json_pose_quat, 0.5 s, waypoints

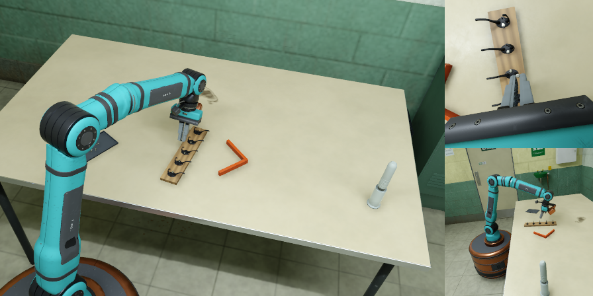R 703 19 76, -35 -7 -93, -33 94 5, 6. Base. Camera -185 -755 1199, 59 39 -71, 59 -80 5
{"arm": {"position": [0.703, 0.019, 0.076], "rotation": [0.183, 0.171, -0.968, 0.006], "gripper": 0.006}, "base": [0.000, 0.000, 0.000]}

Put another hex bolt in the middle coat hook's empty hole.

{"arm": {"position": [0.713, 0.003, 0.048], "rotation": [0.180, 0.143, -0.973, 0.027], "gripper": 0.004}}
